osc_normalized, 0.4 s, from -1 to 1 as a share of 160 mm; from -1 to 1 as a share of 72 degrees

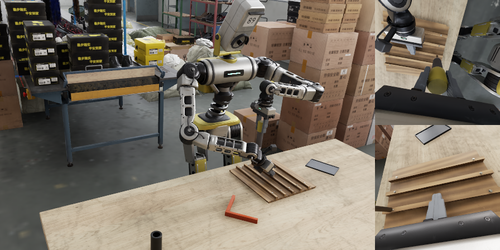R 400 68 37, -1 70 -71, 100 2 0, 0. L 283 66 220, 0 -4 -100, -100 2 0, 36. Base. Camera 1486 -1018 897, -80 45 -39, 47 88 5

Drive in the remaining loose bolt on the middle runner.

[0.000, 0.000, 0.000, 0.000, 0.000, 0.000, 1.00, 0.000, -0.003, -0.022, 0.000, 0.000, 0.000, 1.00, 0.000, 0.000, 0.000]
